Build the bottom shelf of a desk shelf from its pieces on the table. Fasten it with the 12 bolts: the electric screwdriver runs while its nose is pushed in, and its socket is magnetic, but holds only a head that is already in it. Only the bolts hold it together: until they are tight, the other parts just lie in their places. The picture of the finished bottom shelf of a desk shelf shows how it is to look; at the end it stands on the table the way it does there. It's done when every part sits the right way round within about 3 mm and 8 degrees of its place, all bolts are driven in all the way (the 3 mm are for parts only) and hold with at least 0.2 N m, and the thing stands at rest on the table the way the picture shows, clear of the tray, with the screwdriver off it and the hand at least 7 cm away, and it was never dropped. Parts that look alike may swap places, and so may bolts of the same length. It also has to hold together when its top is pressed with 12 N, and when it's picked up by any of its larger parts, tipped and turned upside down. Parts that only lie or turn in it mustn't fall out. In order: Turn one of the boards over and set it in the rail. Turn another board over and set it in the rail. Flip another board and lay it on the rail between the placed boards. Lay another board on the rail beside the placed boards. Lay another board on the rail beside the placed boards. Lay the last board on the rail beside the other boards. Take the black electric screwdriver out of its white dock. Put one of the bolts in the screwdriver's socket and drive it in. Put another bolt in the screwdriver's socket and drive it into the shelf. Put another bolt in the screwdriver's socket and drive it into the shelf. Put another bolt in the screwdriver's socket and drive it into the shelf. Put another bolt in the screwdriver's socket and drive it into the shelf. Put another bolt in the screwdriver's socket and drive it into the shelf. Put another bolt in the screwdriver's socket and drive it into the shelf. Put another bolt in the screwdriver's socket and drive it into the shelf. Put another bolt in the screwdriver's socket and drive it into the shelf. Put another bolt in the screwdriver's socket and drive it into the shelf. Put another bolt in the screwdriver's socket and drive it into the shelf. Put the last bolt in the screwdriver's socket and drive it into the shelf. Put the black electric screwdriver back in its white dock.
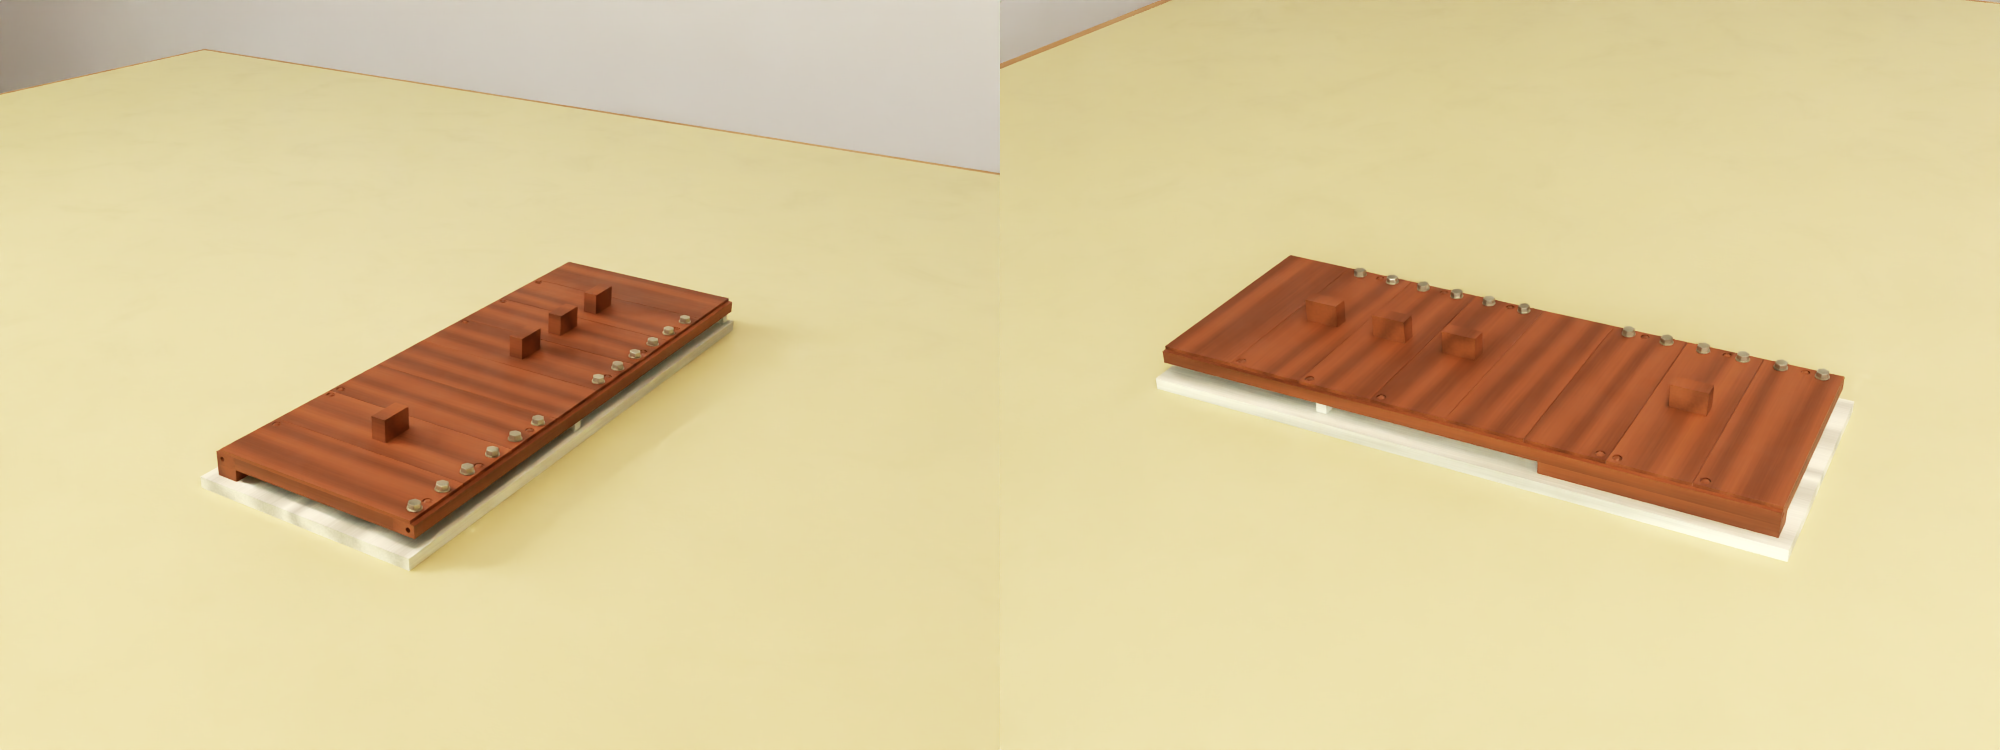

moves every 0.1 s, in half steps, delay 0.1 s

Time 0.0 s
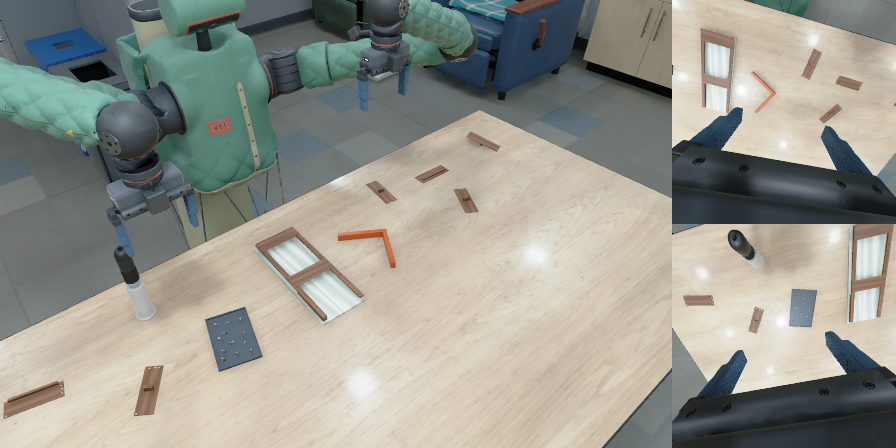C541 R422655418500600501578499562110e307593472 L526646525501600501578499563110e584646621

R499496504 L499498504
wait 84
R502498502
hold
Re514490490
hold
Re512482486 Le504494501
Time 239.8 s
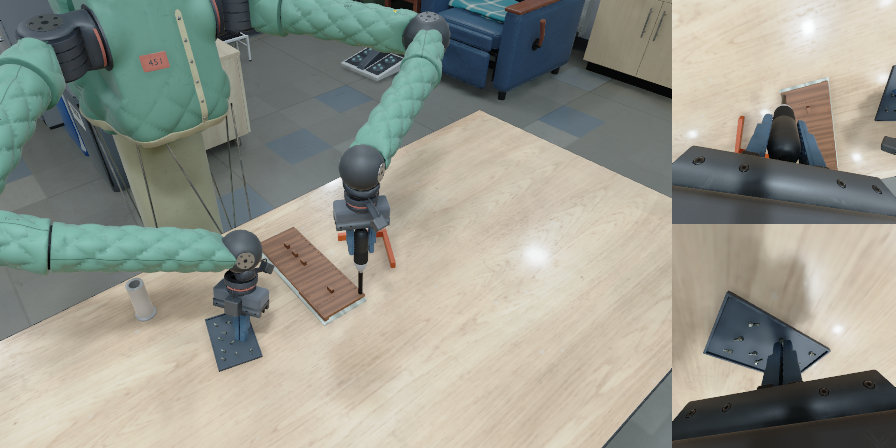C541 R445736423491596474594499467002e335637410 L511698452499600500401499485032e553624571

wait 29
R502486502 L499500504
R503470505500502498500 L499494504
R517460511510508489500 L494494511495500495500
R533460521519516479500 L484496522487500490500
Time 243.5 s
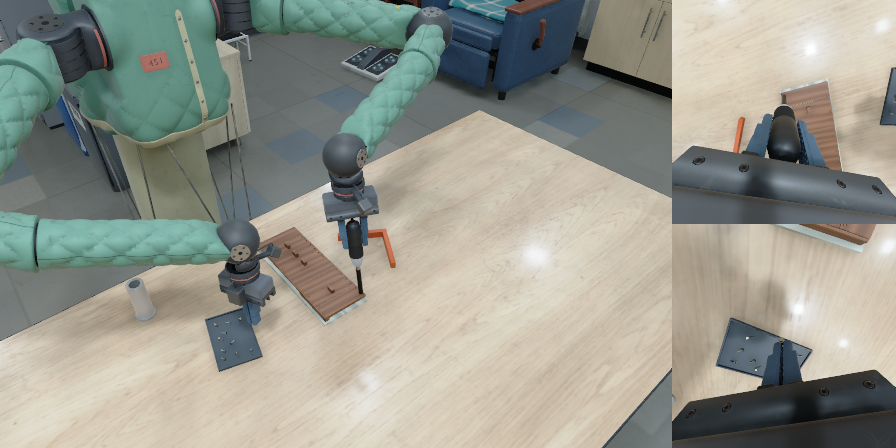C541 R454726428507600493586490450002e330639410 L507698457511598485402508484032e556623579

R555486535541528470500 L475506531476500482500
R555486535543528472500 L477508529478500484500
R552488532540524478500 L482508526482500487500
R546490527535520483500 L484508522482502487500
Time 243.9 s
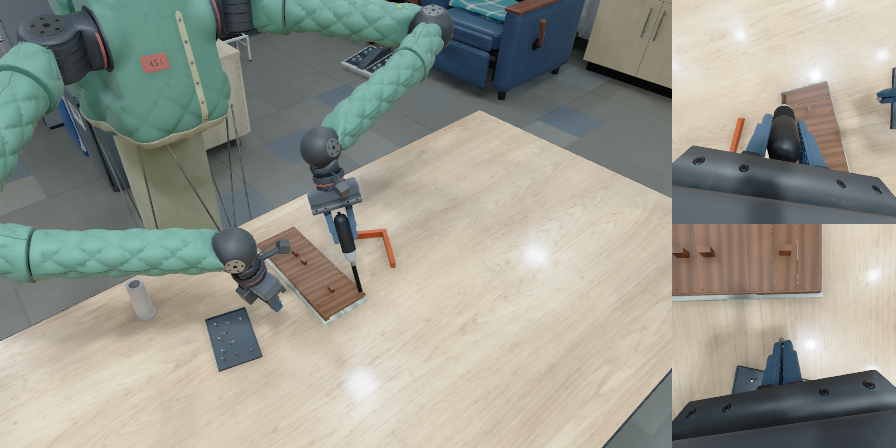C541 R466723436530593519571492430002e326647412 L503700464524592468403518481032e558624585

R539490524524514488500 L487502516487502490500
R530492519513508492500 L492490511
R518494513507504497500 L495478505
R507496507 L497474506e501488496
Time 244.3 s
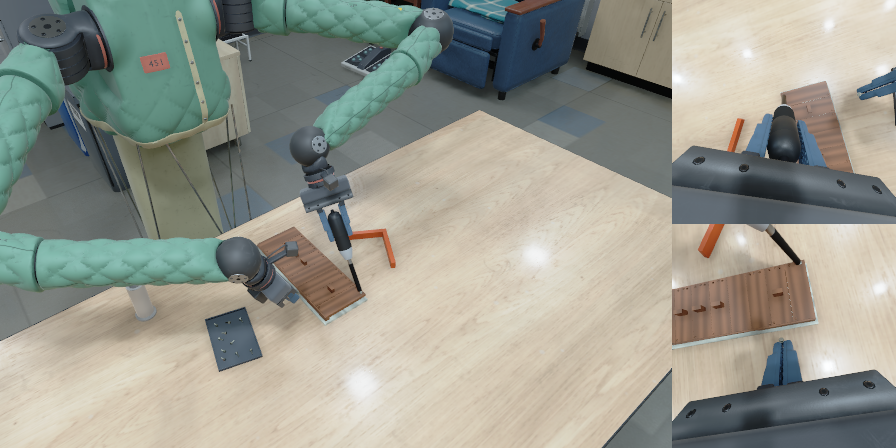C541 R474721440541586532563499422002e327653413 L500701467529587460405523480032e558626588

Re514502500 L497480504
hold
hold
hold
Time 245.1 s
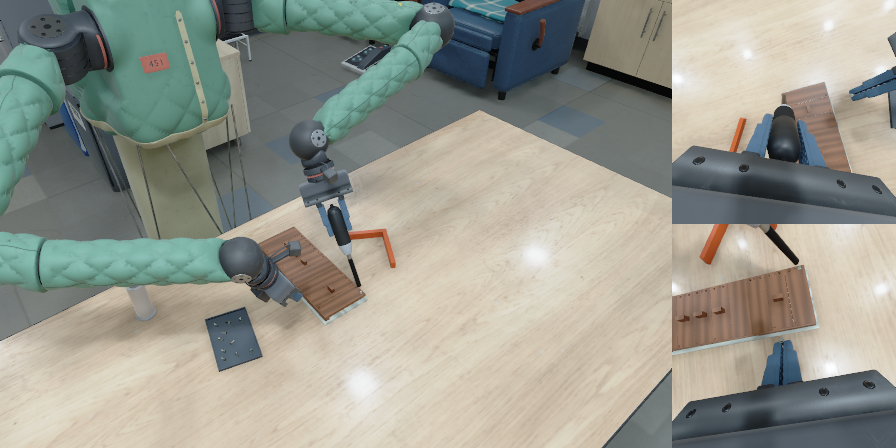C541 R476721441541585533562500422002e328653413 L500698467529587460405523480032e558623588

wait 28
L498490502500498502500
L498472502498492510500
L498456502495486519500
L496452497495476534500
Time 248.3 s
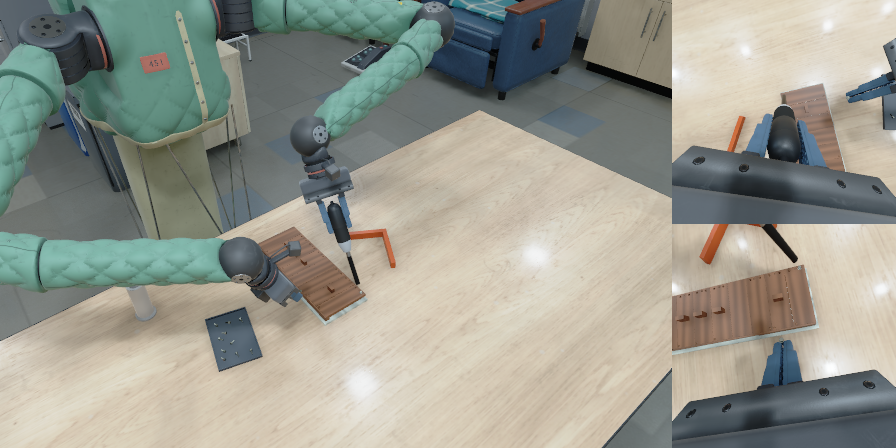C541 R476721441541585533562500422002e328653413 L500694467526588460404518476032e559623589

L497456491495466544500
L496460485496462550500
L495466483498460550500
L493472483503460549500e498520500
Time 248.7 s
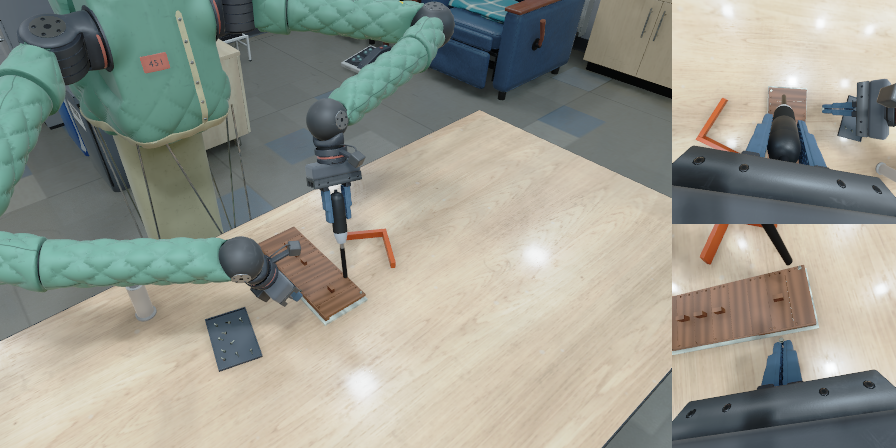C541 R476721441541585533562500422002e328653413 L499686465506592462413486453032e560625594

L491476482505460549500
L491480482507462550500
L491486480511462550500
L489490478513462549500
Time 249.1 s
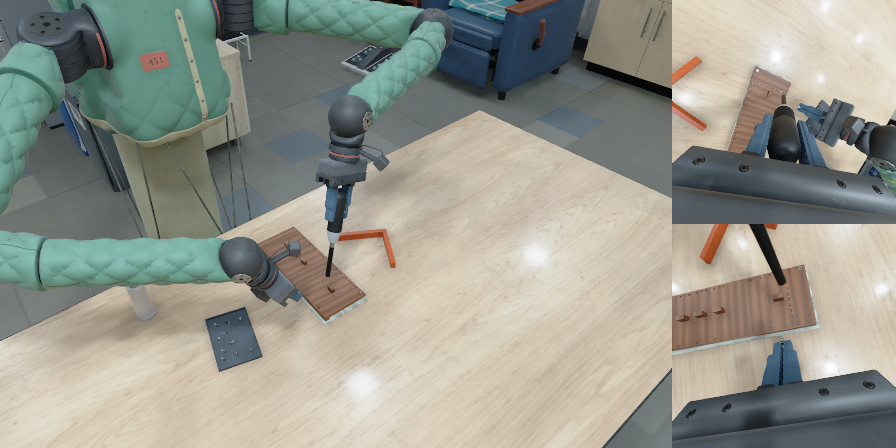C541 R476721441541585533562500422002e329652413 L498682461485592465436464432032e559629595

L487498478515464545500
L481508479513472534500e492528472
L475514480509482524500
L478518486
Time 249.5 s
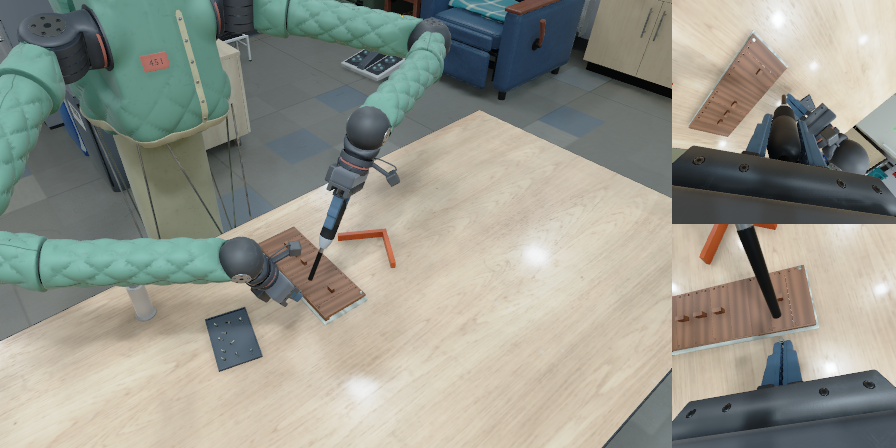C541 R476722441541585533562500422002e328653413 L495683456463587468471457414032e558635593

L487514492
L492506499500500500500
R500496502
L500496502
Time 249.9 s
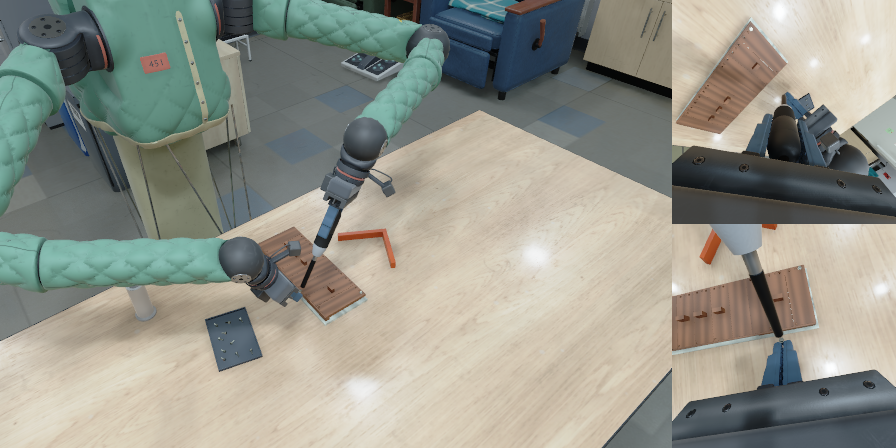C541 R476721441541585533562500422002e328653413 L492687454461587469475457413032e557638590

hold
hold
hold
hold
L498494502
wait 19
L498498500
L496500497
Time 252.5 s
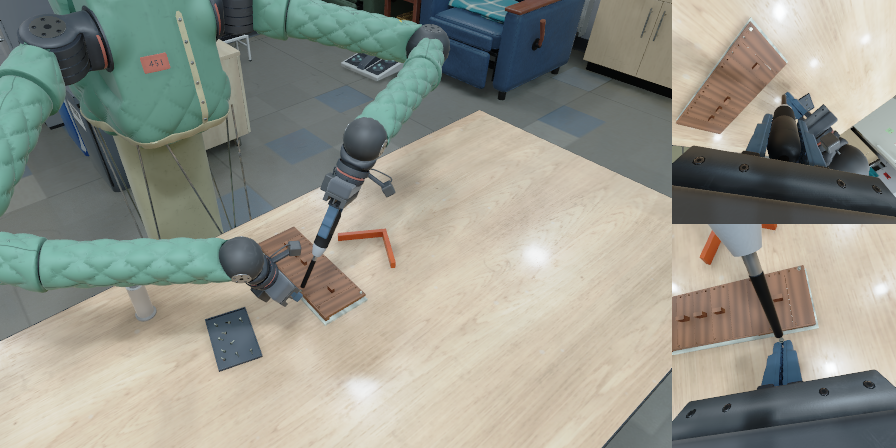C541 R476721441541585533562500422002e328653413 L492687454461587469474457413032e557638590

L496502499
L496502499
L496500499
L496500499
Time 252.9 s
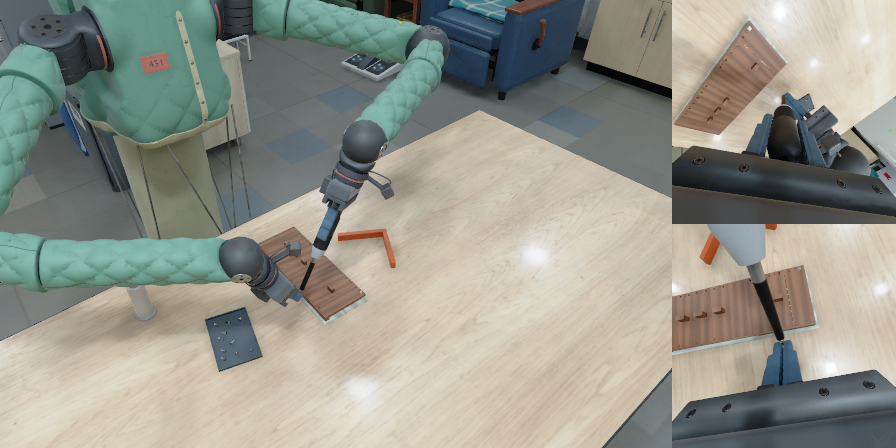C541 R476721441541585533562500422002e328653413 L492688453461587469474457413032e557638589

L498500502489524492500
L499498504471560477500
L499498506460584470500
R497496504 L499498504457592467500e497512493
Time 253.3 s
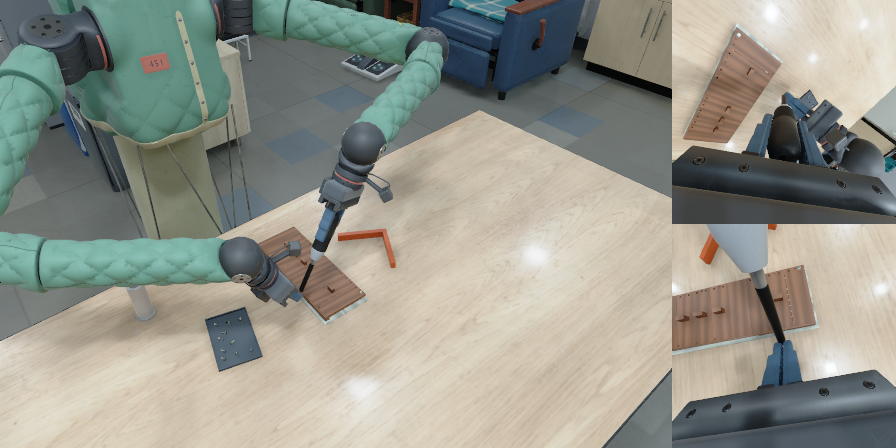C541 R476721441541585533562500422002e328653413 L491688453461586469461453420032e557639589

L499498504459592465500
L499496504459594465500
L500496502457594465500
L498496502455594465500
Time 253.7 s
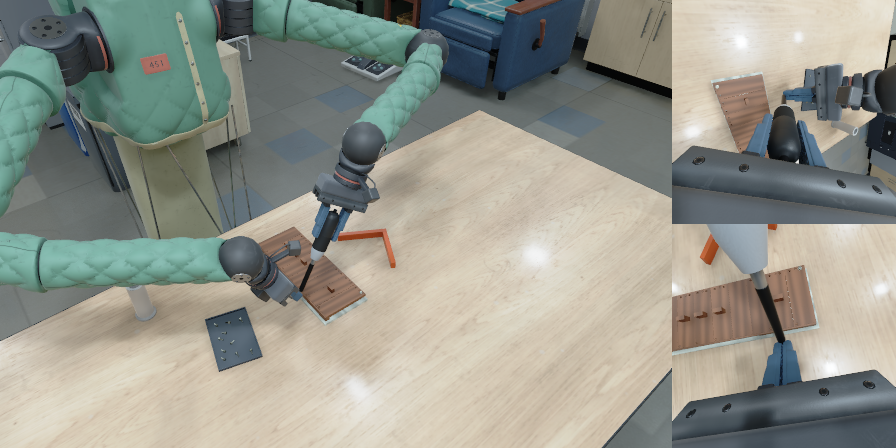C541 R476721441541585533562500422001e328653413 L491689453460586468414453481032e557641590

L499496504457594465500e495508491
L500496502457592465500
L500498502460584470500
L498498502474550482500
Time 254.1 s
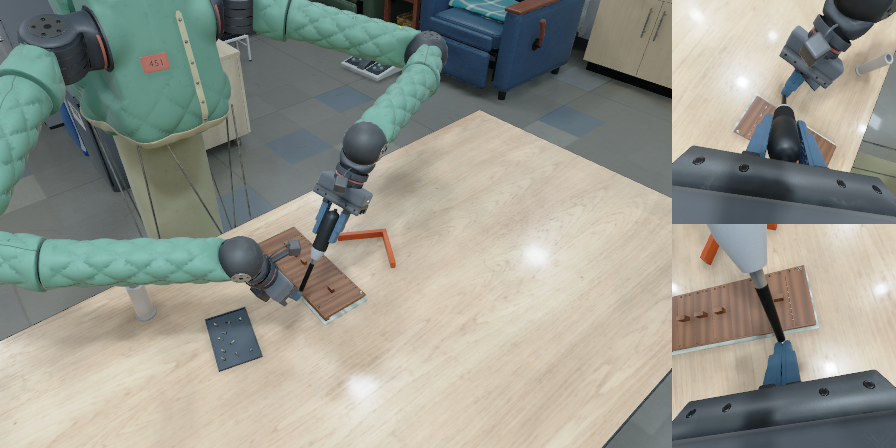C541 R476721441541585533562500422000e328653413 L491688453459586469423487563032e557642590

hold
hold
hold
hold
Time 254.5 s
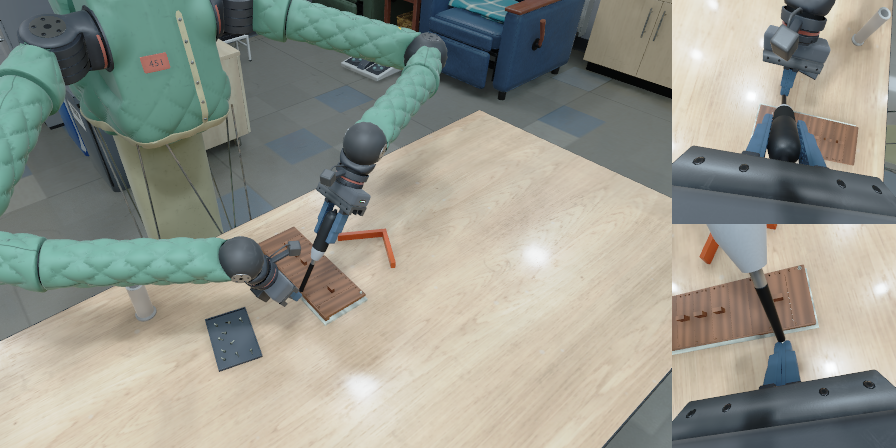C541 R476721441541585533562500422000e328653413 L491689454459586469439500579032e556643590

hold
hold
hold
hold
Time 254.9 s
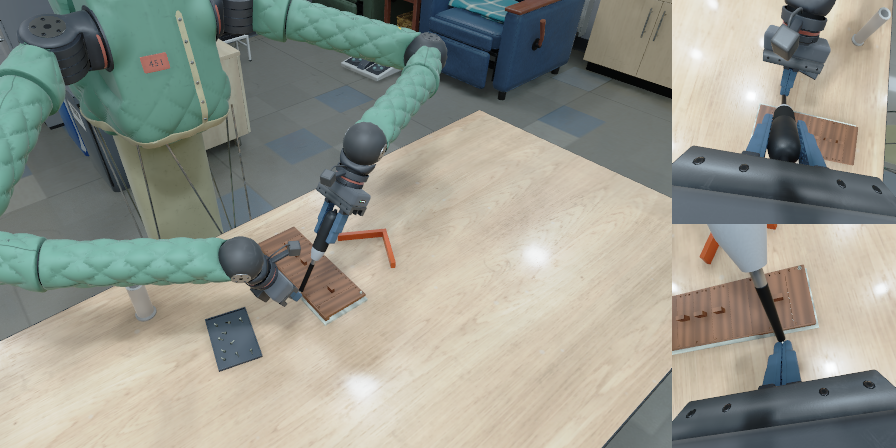C541 R476721441541585533562500422000e328653413 L491689454460586469439500579032e556643590

hold
hold
hold
hold
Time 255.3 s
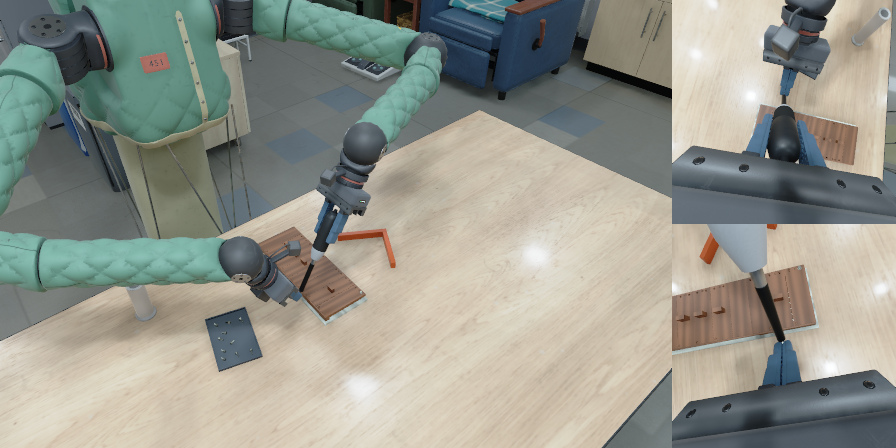C541 R476721441541585533562500422000e328653413 L491689454459586469439500579032e556643590

hold
hold
hold
hold
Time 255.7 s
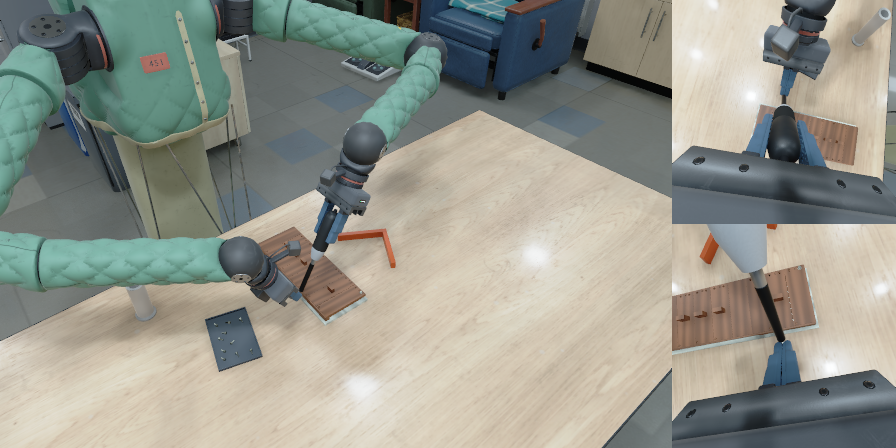C541 R476721441541585533562500422000e328653413 L491689454459586469438500579032e556643590

hold
hold
hold
L500496502498500500500
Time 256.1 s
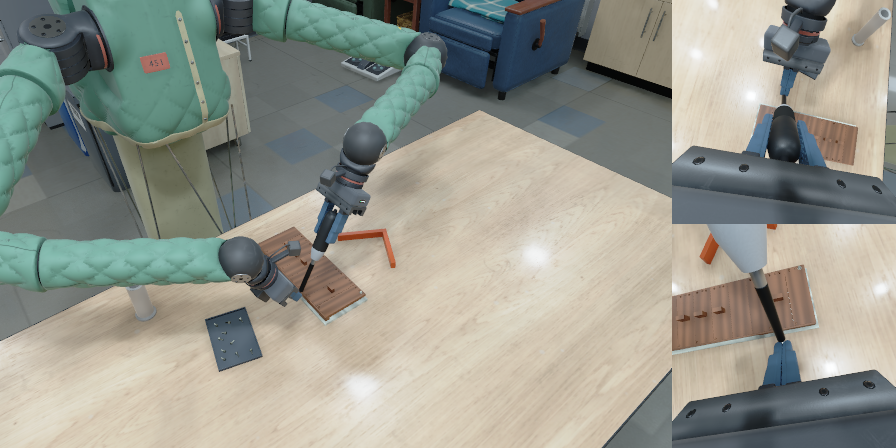C541 R476721441541585533562500422000e328653413 L491689454459586469439500579032e556643590

hold
hold
R500500502 L502484502
L509470509
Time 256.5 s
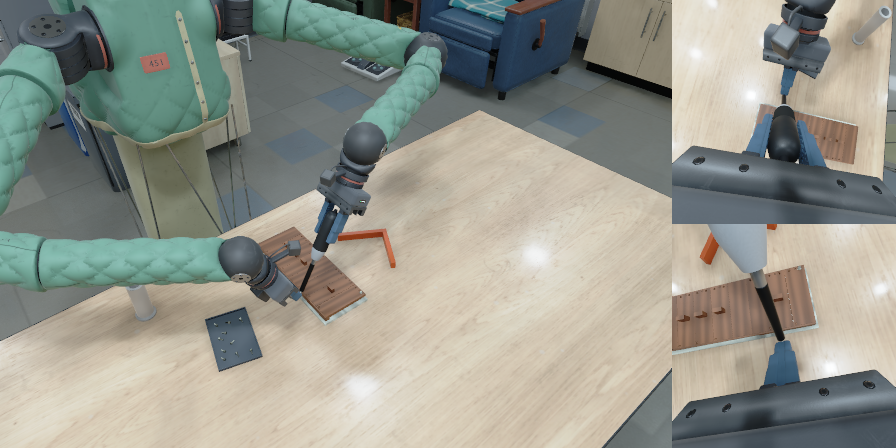C541 R476721441541585533562500422000e328653413 L491689454460586469439500579032e556643590

R498496502 L498500502500500500500
L492516499
hold
hold
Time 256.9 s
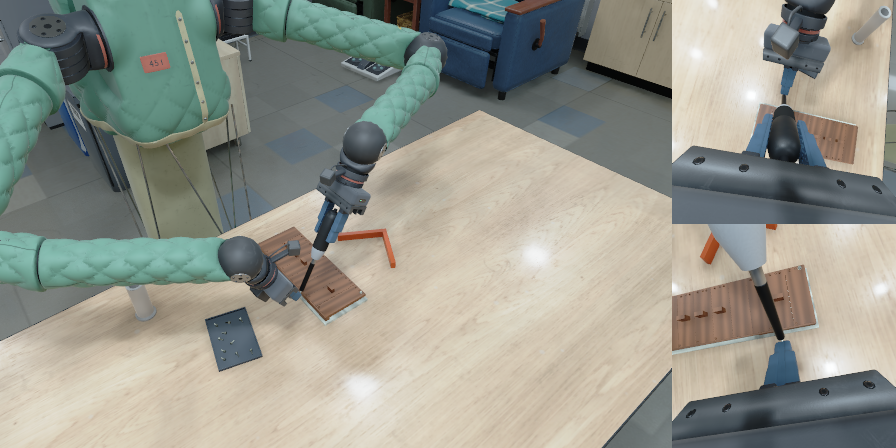C541 R475721441541585533562500422000e328653413 L491689454460586469439500579032e556643590

hold
hold
hold
hold
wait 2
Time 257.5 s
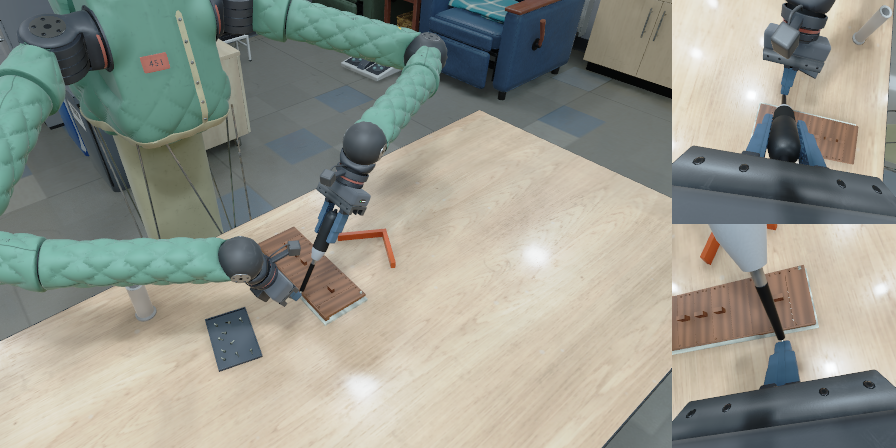C541 R476721441541585533562500422000e328653413 L491689454460586469439500579032e556643590

hold
hold
hold
hold
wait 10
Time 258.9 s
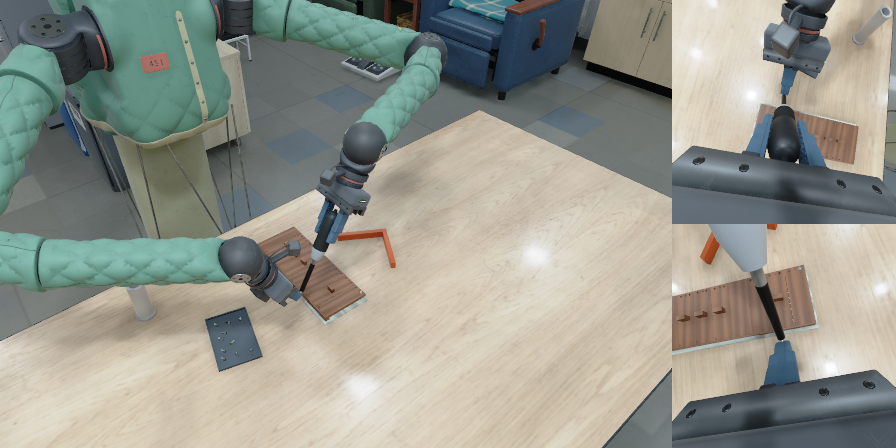C541 R476721441541585533562500422000e328653413 L491689454460586469439500579032e556643590

hold
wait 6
R500496502500500500514
R500496502500500500510
hold
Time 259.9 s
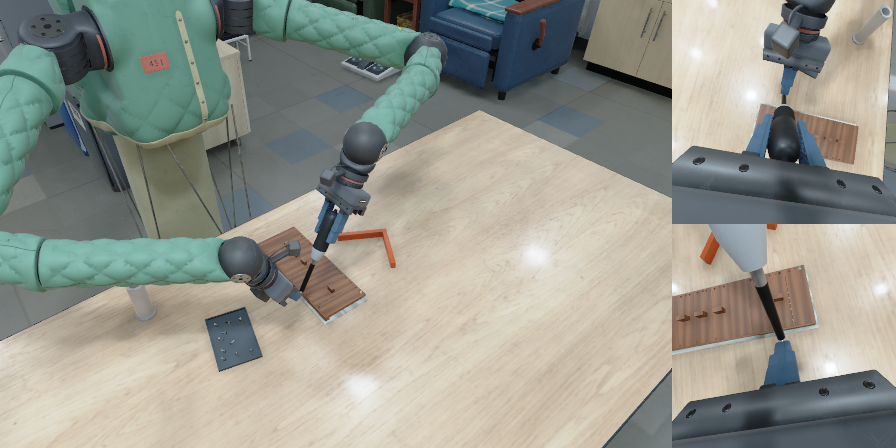C541 R476721441541585533562500422000e328653413 L491689454460586469439500579032e556643590

hold
hold
hold
R490498498501508504500
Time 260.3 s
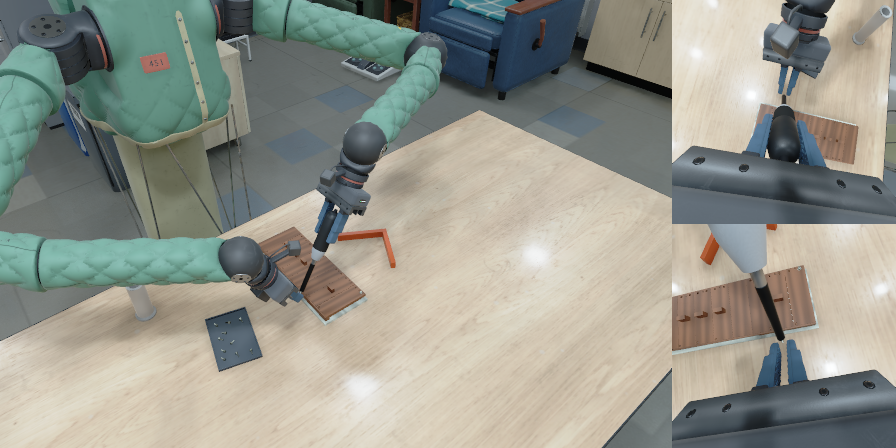C541 R476721441541585533562500422010e328653413 L491689454460586469439500579032e556643590

R475500490504520511500
R466502485509534518503
R468502485514546524500
R472502486516554529495
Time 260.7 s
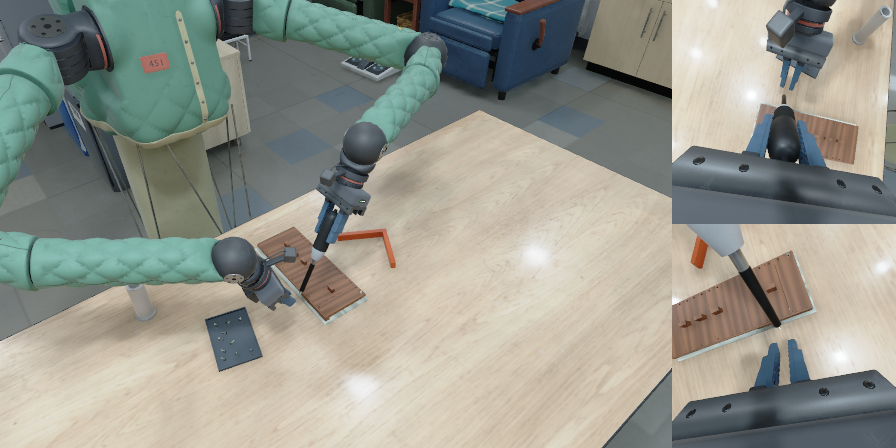C541 R471722438539587530546510412013e325651413 L491689454460586469439500579032e556643590

R476502488514556528500
R476502488512556528500
R474500488510558528500e507486497
R473500490508558526500
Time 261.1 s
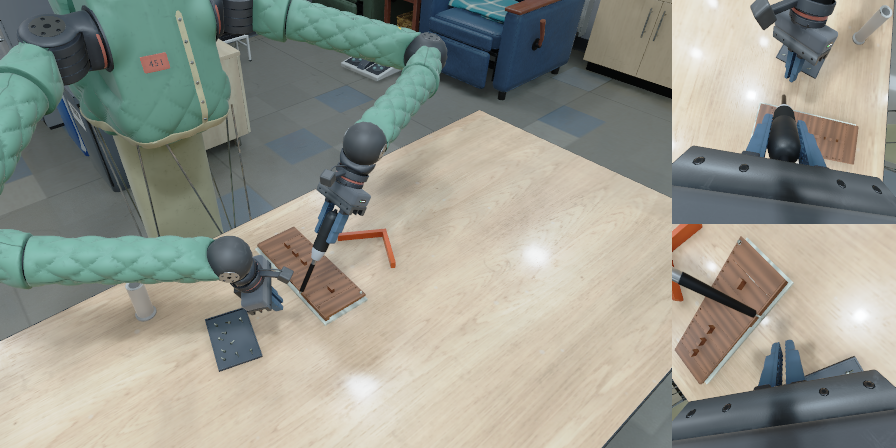C541 R465723435532592525503525403007e324649412 L491689454460586469439500579032e556643590

R473500490511560524500
R475502490509558522500
R476502488507558523500
R476502488505560523500e510492498
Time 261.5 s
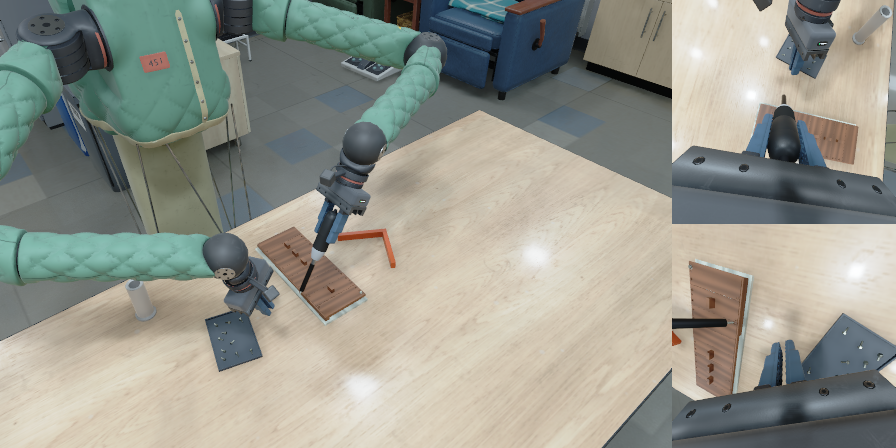C541 R459724433525595519456528415007e322646412 L491689454460586469439500579032e556643590

R474500488505560521500
R473500490503562521500
R473502490503562519500
R473502490501562518500
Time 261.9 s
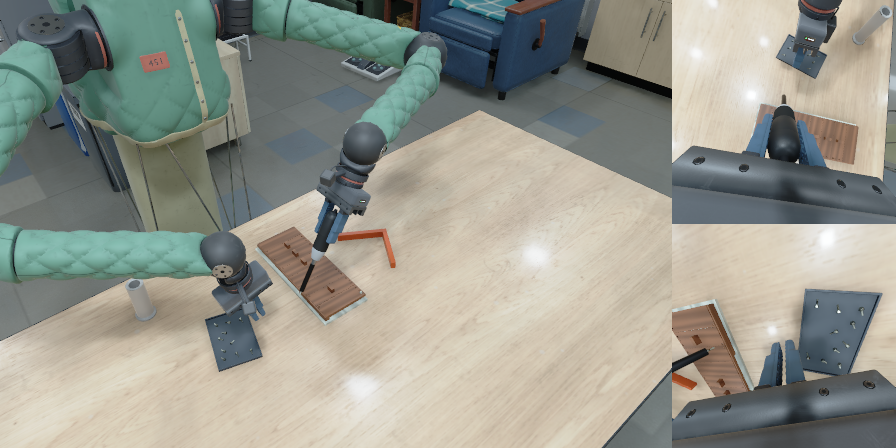C541 R454725430516598512419521445007e321644412 L491689454460586469439500579032e556643590

R473502490499562518500e510500498
R475502490500562516500
R477502488498562514500
R476504488496564514500
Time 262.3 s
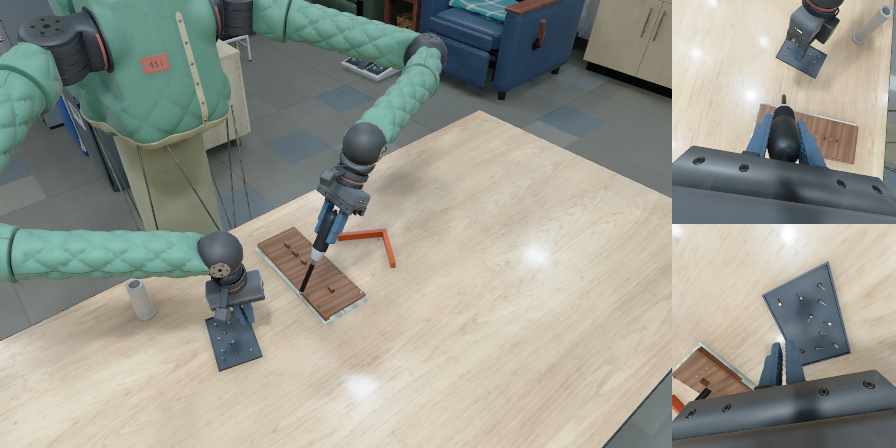C541 R448726427509599507401510488007e320644412 L491689454460586469439500579032e556644590

R475506490496564514500e512504500
R475510490496558512500
R474518488494550511500
R477524490495534507500
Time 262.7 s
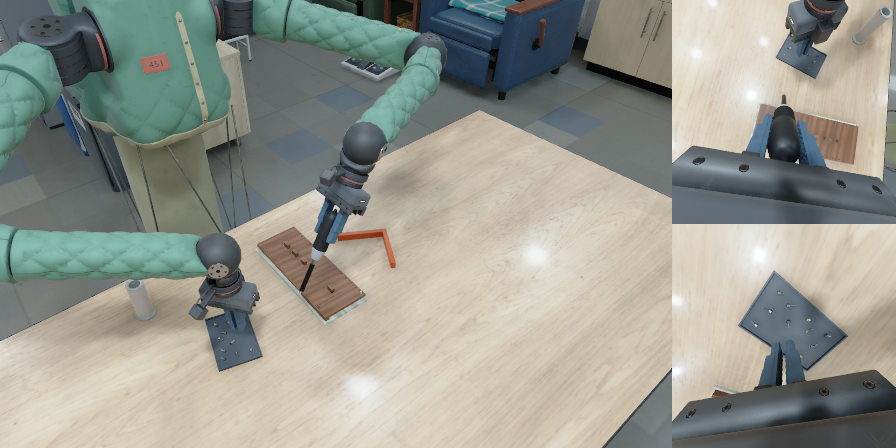C541 R443728424501600501405501532007e319644412 L491689454460586469439500579032e557644590

R487524494497516504500
R494518499
hold
hold
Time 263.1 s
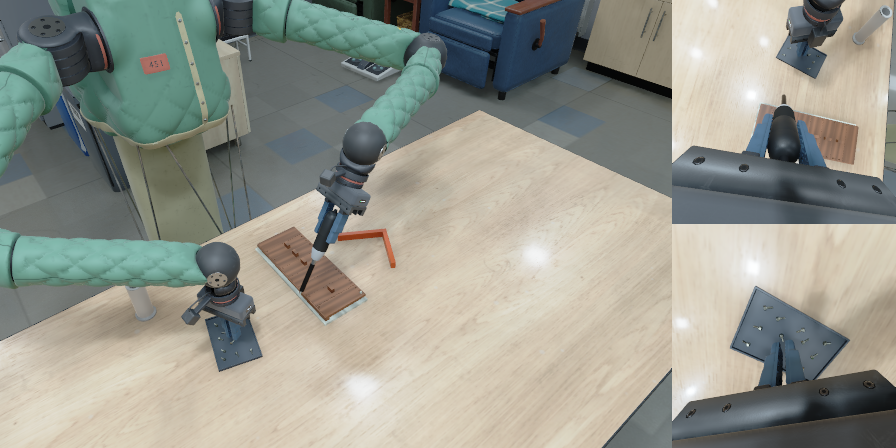C541 R440733423499600500410499543007e319647412 L491689454460586469439500579032e557644590

R500496502
hold
hold
hold
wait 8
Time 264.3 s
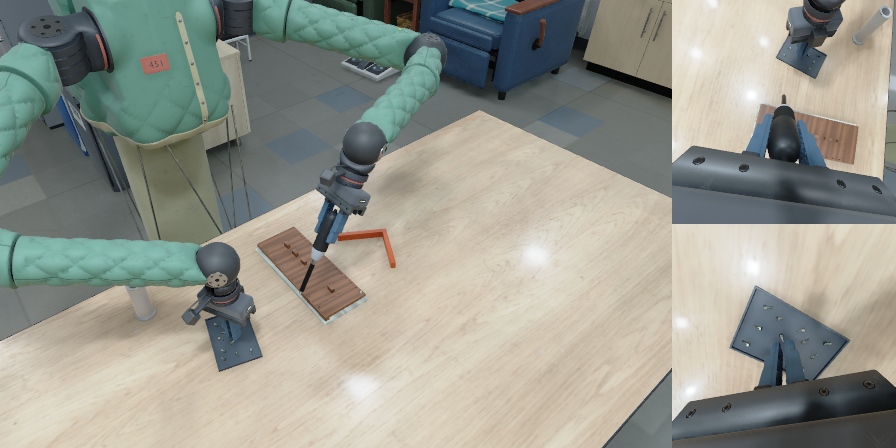C541 R441733423499600500410499543007e319647412 L491689454460586469439500579032e556644590

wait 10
R500498502
R500502502
R500506502
R500506502
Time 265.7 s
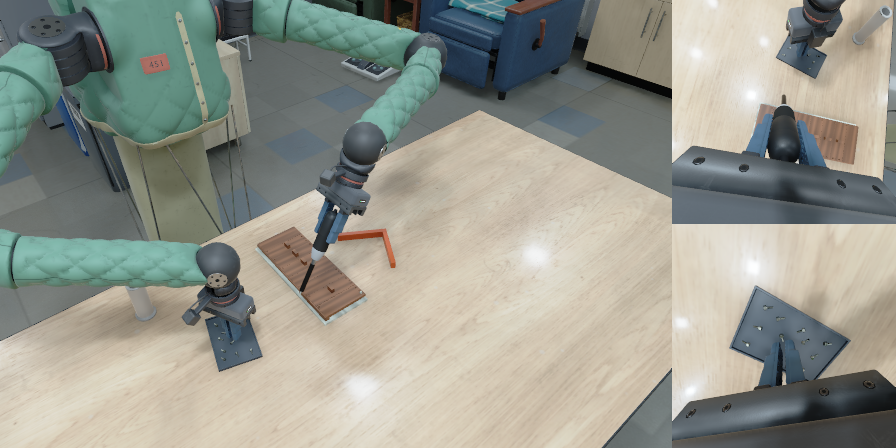C541 R441733423499600500410499543007e319647412 L491689454460586469439500579032e557644590

R500502502
R500502502
R500502502
R500502502
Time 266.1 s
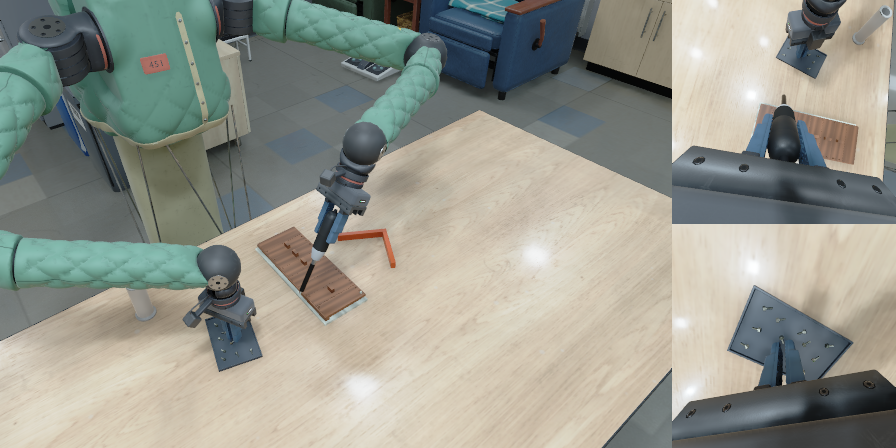C541 R441735423499600500410499543007e319648412 L491689454460586469439500579032e557644590

R500502502
R500502502
R500502502
hold
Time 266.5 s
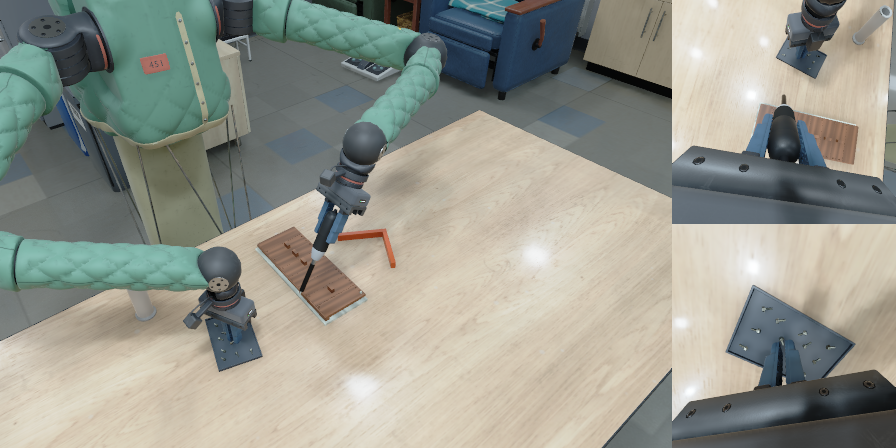C541 R441736423499600500410499543007e319648412 L491689454460586469439500579032e557644590

hold
R500498502500500500494
hold
hold
hold
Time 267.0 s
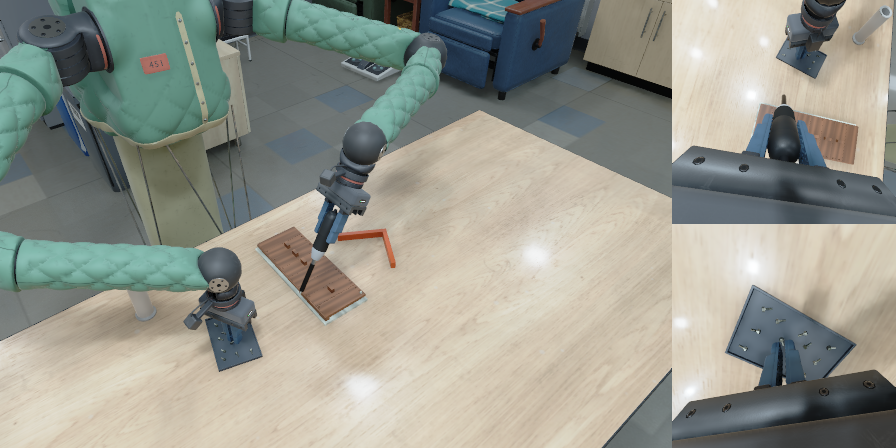C541 R441736423499600500410499543007e319648413 L491689454460586469439500579032e557644590

hold
hold
hold
hold
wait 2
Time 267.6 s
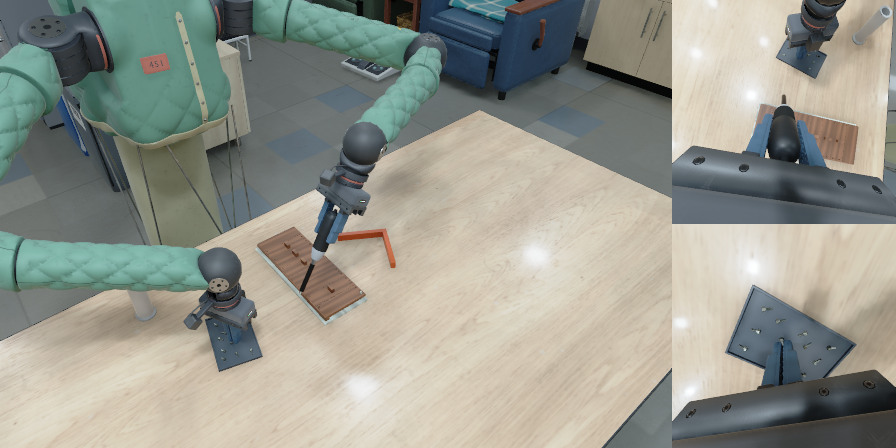C541 R441736423499600500410499543002e319648413 L491689454460586469439500579032e557644590

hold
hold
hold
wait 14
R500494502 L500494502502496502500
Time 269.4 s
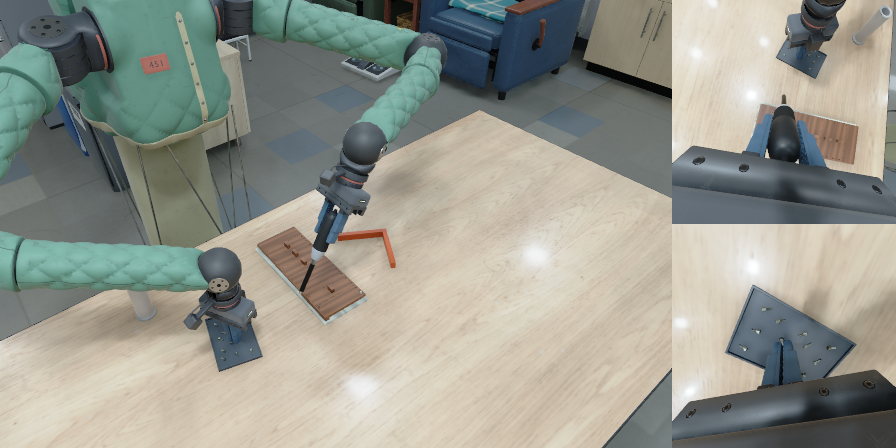C541 R441736423499600500410499543002e319648413 L491689454460586469439500579032e557644590

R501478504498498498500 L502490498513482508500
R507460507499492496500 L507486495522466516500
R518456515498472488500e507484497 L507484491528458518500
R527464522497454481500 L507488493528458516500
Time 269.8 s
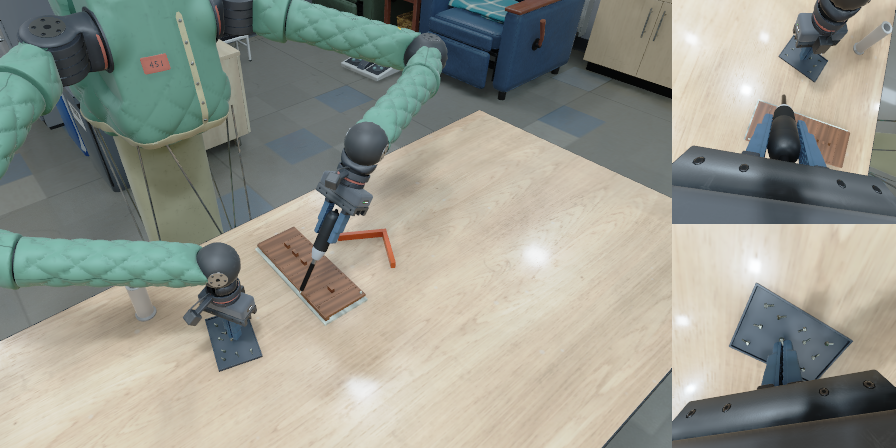C541 R441734423500600499409500542002e319647412 L491688453459587471432492573032e556643588

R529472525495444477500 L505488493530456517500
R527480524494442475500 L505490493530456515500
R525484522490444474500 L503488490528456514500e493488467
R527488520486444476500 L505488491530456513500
